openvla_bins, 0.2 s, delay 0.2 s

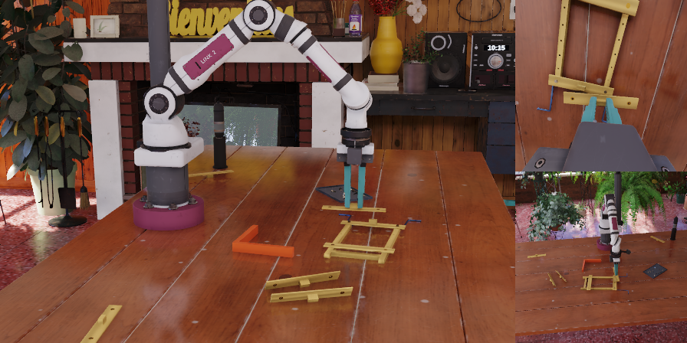R 222 71 1681, 0 97 23, -98 -4 18, 17. Camera 514, -1 -97 -23

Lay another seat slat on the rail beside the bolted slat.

135 137 120 128 134 131 42
